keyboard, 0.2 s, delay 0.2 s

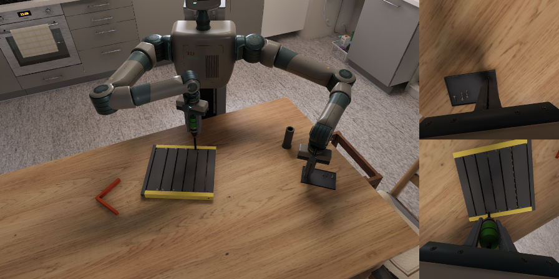R -87 955 1013, 0 100 0, -93 0 38, 37. L 418 1099 859, 0 100 0, -96 0 30, 2. Base. Camera 1114, -1 71 71, 100 2 0

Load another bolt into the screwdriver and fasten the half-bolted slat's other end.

R> x10 L> a3 r16 e1 j1 x2
